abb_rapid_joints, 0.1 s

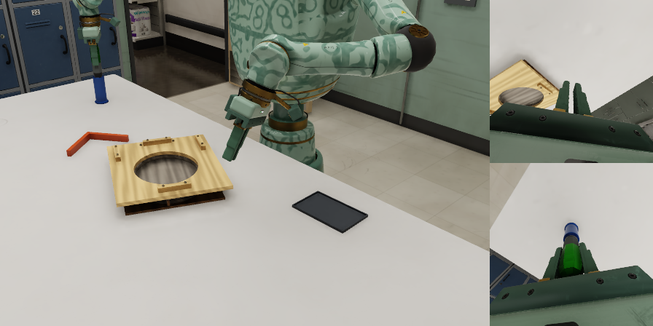R joints 86 87 -107 86 113 -76 51, 355 -587 912, 0 0 -100, 52 86 0, 30. L joints 43 60 -47 106 82 -80 -5, 507 327 943, 40 -14 -91, 84 45 30, 9. Torso joints 380. Base. Camera 1092 1045 1402, -58 -67 -46, -75 66 0
T_ROB_R: MoveAbsJ [86.3,86.7,-107.0,85.6,112.6,-75.9,51.1], vmax, fine, tool0;
T_ROB_R: g_MoveTo 30.2;
T_ROB_L: MoveAbsJ [42.7,60.3,-46.5,105.6,81.6,-79.8,-5.4], vmax, fine, tool0;
T_ROB_L: g_MoveTo 9.4;
Set_torso [380.4];
Set_base [0.0,0.0,0.0];

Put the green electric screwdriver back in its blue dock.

T_ROB_R: MoveAbsJ [86.5,87.0,-106.7,85.9,112.8,-76.7,51.4], vmax, fine, tool0;
T_ROB_R: g_MoveTo 15.5;
T_ROB_L: MoveAbsJ [42.6,60.4,-46.5,105.7,81.6,-79.7,-5.4], vmax, fine, tool0;
T_ROB_L: g_MoveTo 9.7;
